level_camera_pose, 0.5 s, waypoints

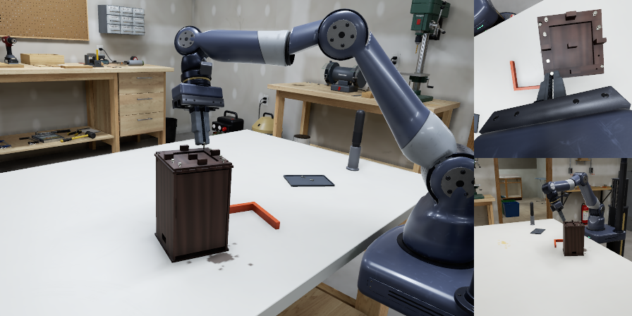R -67 216 851, 16 91 -39, -80 -12 -59, 6. Base. Camera 436, 2 29 96, 100 -6 0
R483554463516591461420488441006 B500500500

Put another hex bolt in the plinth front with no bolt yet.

R483555463516591461420489441000
